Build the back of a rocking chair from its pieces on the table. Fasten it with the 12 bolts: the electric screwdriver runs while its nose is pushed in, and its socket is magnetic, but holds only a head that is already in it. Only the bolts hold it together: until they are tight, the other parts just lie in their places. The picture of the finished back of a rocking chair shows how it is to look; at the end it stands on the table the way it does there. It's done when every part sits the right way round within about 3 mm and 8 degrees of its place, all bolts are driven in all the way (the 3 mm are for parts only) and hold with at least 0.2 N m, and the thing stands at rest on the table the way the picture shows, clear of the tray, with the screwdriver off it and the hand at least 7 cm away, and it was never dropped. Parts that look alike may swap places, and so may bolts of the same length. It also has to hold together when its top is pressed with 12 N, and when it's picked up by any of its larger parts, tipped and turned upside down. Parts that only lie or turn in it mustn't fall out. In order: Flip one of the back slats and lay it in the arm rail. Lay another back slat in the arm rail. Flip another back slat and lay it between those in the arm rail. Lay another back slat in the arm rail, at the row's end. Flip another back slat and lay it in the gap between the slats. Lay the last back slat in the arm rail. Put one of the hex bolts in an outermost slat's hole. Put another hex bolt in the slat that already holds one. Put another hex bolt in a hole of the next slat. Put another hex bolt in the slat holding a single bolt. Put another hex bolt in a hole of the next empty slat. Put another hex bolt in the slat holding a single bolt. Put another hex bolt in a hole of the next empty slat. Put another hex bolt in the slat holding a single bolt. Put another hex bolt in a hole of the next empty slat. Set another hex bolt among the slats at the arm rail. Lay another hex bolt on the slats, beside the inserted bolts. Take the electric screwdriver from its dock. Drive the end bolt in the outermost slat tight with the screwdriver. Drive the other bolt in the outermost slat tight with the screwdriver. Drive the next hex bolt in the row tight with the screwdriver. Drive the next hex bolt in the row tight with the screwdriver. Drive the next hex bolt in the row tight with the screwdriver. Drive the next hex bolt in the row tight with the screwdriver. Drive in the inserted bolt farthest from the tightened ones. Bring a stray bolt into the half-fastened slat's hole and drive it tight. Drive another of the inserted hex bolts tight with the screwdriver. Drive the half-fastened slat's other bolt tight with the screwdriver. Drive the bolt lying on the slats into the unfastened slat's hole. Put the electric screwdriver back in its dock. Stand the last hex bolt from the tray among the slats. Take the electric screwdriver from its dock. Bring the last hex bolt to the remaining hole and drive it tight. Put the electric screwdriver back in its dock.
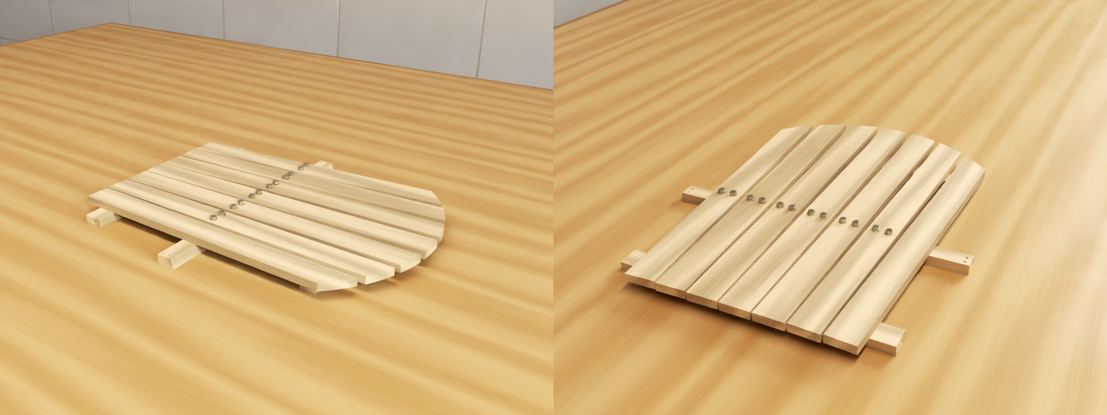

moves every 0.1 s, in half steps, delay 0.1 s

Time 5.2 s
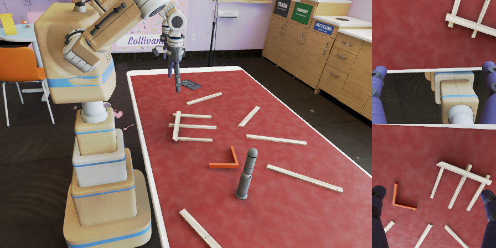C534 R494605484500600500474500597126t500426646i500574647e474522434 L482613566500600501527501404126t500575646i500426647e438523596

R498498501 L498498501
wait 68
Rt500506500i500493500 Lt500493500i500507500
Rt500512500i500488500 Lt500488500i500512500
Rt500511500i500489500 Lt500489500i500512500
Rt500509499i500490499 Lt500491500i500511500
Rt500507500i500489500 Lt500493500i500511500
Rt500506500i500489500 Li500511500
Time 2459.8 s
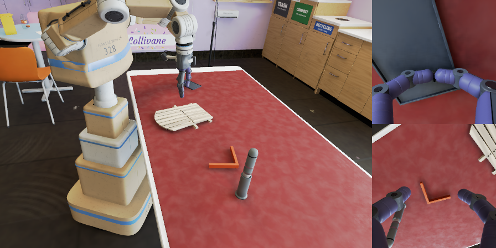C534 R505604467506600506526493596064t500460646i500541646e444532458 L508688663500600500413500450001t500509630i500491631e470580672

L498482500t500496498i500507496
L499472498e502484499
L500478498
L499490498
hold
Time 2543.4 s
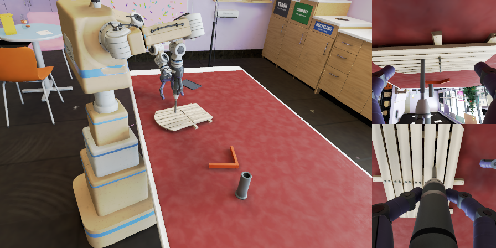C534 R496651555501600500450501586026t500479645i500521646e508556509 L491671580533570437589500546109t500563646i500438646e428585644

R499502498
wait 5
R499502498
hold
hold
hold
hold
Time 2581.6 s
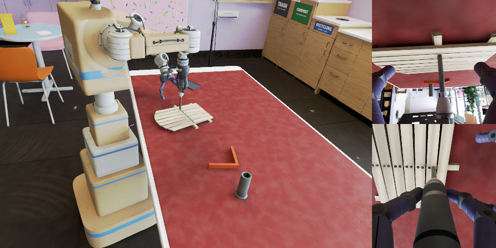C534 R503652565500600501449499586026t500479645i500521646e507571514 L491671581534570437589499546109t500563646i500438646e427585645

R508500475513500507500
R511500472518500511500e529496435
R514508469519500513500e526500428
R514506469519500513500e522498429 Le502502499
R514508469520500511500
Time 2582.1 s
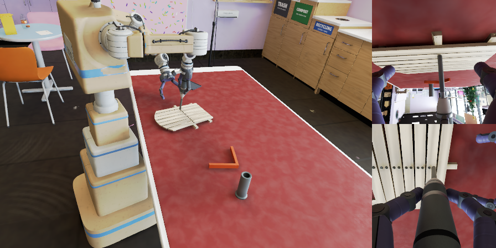C534 R506652560492598516450482585026t500480645i500522646e513569499 L491670581533570437589499546109t500563646i500438646e427585644

R512510468520500511500
R514510470519500513500
R513514472517500513500
R507508479512500509500
R501500490505500503500
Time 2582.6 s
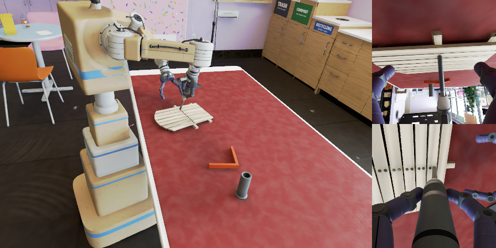C534 R510654554482593532453464580026t500480645i500522646e517573480 L491671580534570437589499546109t500563646i500438646e427585644

R497492497
R496488501
R496480501
R496474501
R493472504495500497500
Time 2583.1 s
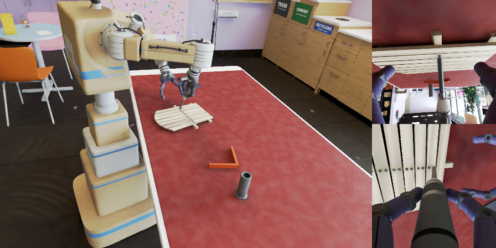C534 R510651553481592534453461579026t500479645i500521646e517573477 L491671580533570437589499546109t500563646i500438646e427585644

R488470514487500493500e499468545
R483468527480500489500
R479466534475500485500
R476466537471500482500e474450611
R476468537470500480500e459442613
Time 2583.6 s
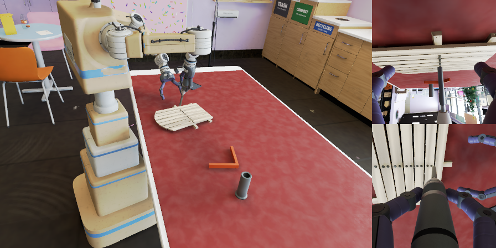C534 R507644558489598519451478584026t500479645i500521646e515565490 L491671580533570437589499546109t500563646i500438646e427585644

R478474530473500483500e454450600
R482480522481500487500
R489486512490500491500e474478545
R494496500
hold
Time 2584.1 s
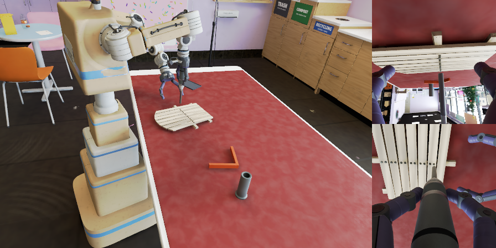C534 R503640564501600502449499586026t500479645i500521646e506554511 L491670581534570437589499546109t500563646i500438646e427585645

hold
hold
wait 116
R501496494
R506498485e502496490
R514502470e507490479
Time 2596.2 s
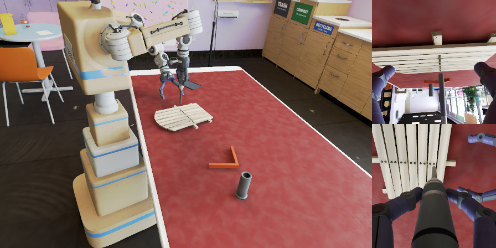C534 R503640564501600502449499586026t500479645i500521646e506554512 L491671581534570437589499546109t500563646i500438646e427585645

R522506454
R530508439e522496452
R534512430
R531512436
R526516445498500500500
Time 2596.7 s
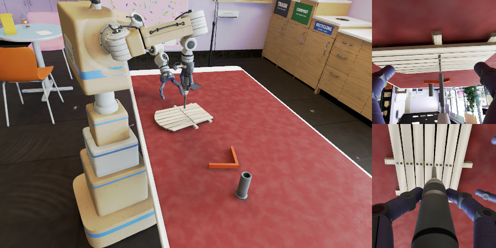C534 R510643552501600502449499586026t500479645i500521646e511552500 L491670580533570437589499546109t500563646i500438646e427585645

R518512463
R509506482
R504504491
hold
hold
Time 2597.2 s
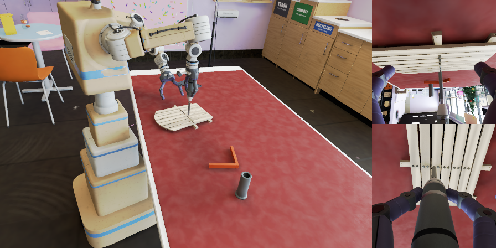C534 R515647543501600502449499586026t500479645i500521646e513555493 L491671580533570437589499546109t500563646i500438646e427585645

hold
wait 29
R498498500
R498502501
R496508501
R496510499
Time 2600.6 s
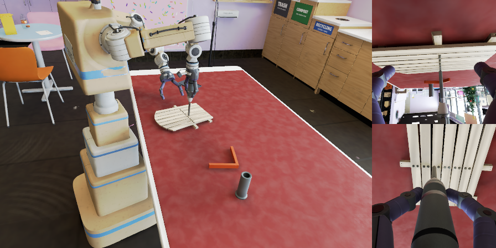C534 R515648543501600502449499586026t500479645i500521646e513555493 L491671580533570437589499546109t500563646i500438646e427585645

R498510500
R498506500
R498506500
R498510500
hold
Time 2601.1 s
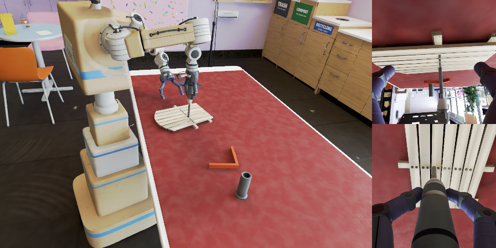C534 R515651543501600502449499586026t500479645i500521646e514557494 L491671580534570437589499546109t500563646i500438646e427585645

R497504497
R497504497
R497506497
R497508497
hold
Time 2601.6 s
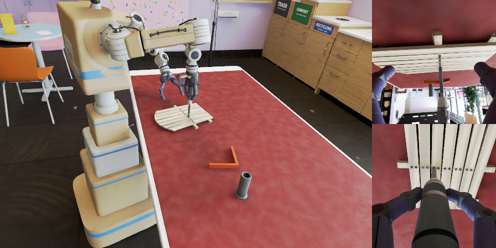C534 R515652543501600502449499586026t500479645i500521646e514558494 L491671580533570437589499546109t500563646i500438646e427585644

R497506497
R497508497
hold
R497508497
hold
R497510497
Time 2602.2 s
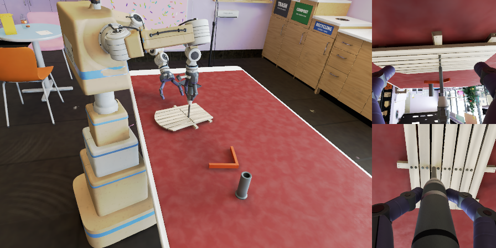C534 R515652544502600502449499586026t500479645i500521646e514558494 L491671580534570437589499546109t500563646i500438646e427585644

hold
hold
hold
hold
R497508497
hold
hold
hold
R497510495
hold
hold
R497508497
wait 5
Re510612484
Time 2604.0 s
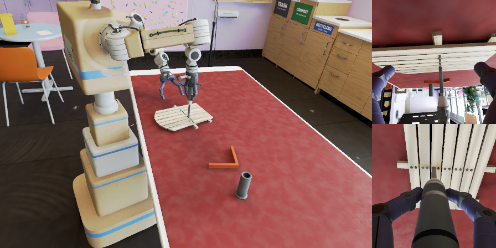C534 R515652544502600502449499586026t500479645i500521646e514558494 L491671580534570437589499546109t500563646i500438646e427585644

hold
hold
hold
hold
hold
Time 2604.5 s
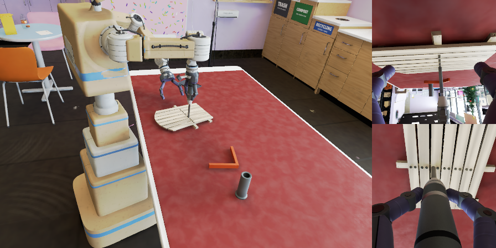C534 R515652544501600502449499586025t500480645i500522646e515571492 L491670581534570437589499546109t500563646i500438646e427586645

hold
hold
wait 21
R497506495
R497502495
R500498492500500502500e501492496
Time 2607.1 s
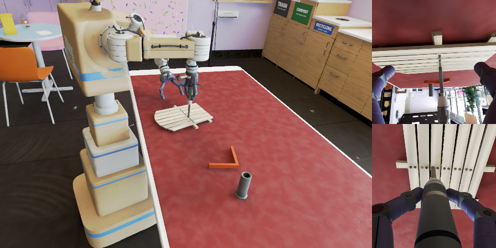C534 R515652544501600502449499586025t500480645i500521646e515571492 L491671581534570437589499546109t500563646i500438646e427586645

R502498486505500505500 Le500502498
R505502479510500509500
R509502473516500510500e507496440
R512508468520500511500
R512506468519500513500e502508428
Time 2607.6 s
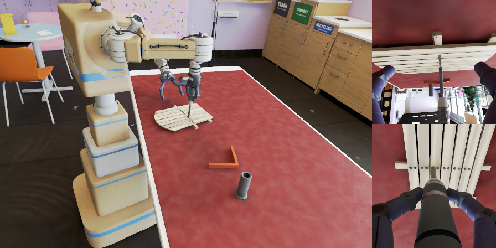C534 R517652540496599512449487585026t500480645i500522646e517569483 L491671580533570437589499546109t500563646i500438646e427586645

R512508468519502513500 Le504496493
R512510470519502513500
R511512472519500513500
R511514472517500513500
R510508478514500510500
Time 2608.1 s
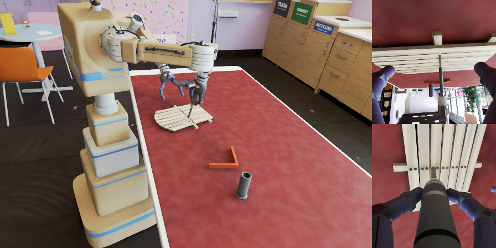C534 R521654534484594530452466581026t500480645i500522646e516572464 L491671580533570437589499546109t500563646i500438646e427586645

R503502486
R497494495
R494488500
R496484501
R498478501500500500500
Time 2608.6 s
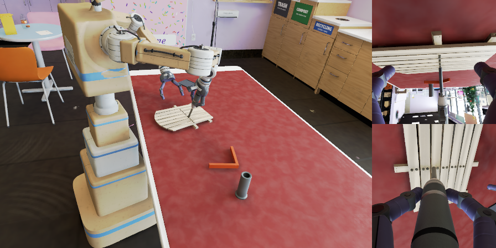C534 R522653532481592535453460579026t500479645i500521646e514573458 L491671580533570437589499546109t500563646i500438646e427586645

R495474503496500499500
R491470510489500493500
R484466523482500489500
R478462531477500486500
R476462537473500485500e507454595
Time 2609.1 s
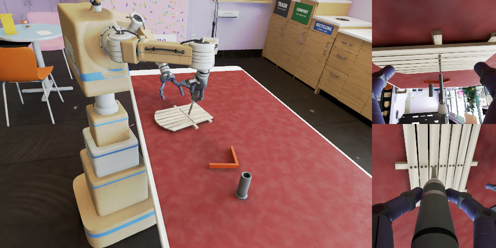C534 R520647535486595527452470582026t500479645i500521646e516569463 L491671580533570437589499546109t500563646i500438646e427586645

R476466539470500482500e500444607
R477472535473500483500e490446605
R481482526479500486500
R488484515486500490500e486474556
R492494506
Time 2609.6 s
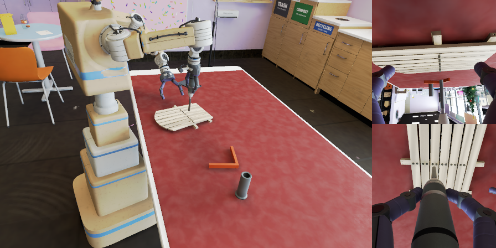C534 R515641543500600504449496586026t500479645i500521646e515557487 L491670581534570437589499546109t500563646i500438646e427585645

hold
hold
hold
hold
hold
hold
hold
hold
hold
hold
hold
hold
hold
hold
hold
hold
hold
hold
hold
hold
hold
hold
hold
hold
hold
hold
hold
hold
hold
hold
hold
hold
hold
hold
hold
hold
hold
Rt500526488
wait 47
L496496501
L491488510504498501500
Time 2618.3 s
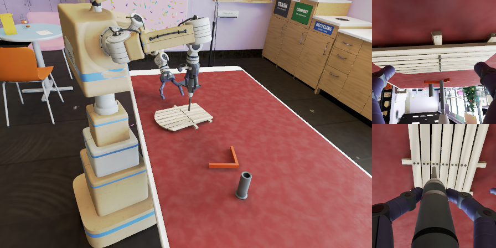C534 R515640543501600503449498586026t500479645i500521646e514555490 L491671580533570437589499546109t500563646i500438646e427586645

L484476521508496500500
L477458535512494501500
L469442550518492502500
L461430562524492502500
L457424572526490503500
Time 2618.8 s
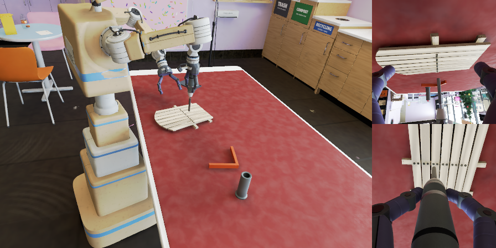C534 R515640543501600503449498586026t500479645i500521646e514555490 L487663588536575445587495550109t500563646i500438646e423576651

L455422573528490503500
L454420575528490503500
L454420575528490503500e448428520
L455420573528488503500
L454420575528488503500
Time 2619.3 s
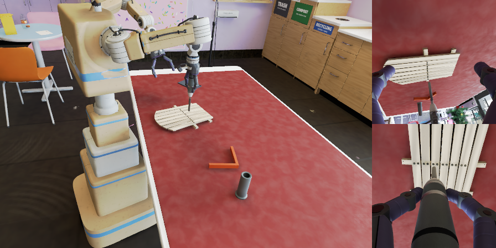C534 R515640543501600503449498586026t500479645i500521646e514555490 L475643608539587469581483555109t500563646i500438646e409554660

L454420575530488503500
L457420572530488505500
L457418572530488505500e451432483
L457422572528488503500
L456422576528488503500
